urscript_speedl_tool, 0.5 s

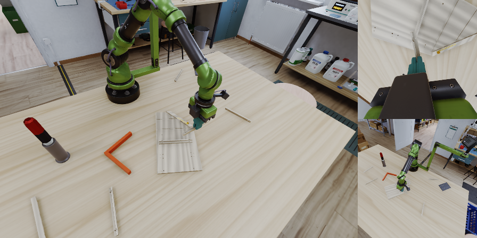R 115 494 416, 0 100 0, -59 0 81, 3. Camera 584, 6 74 67, 100 -8 0

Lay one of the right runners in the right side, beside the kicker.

speedl(in_tool([0.148, 0.051, 0.061, 0.00, 0.00, 0.92]), a=5)
rq_move(255)
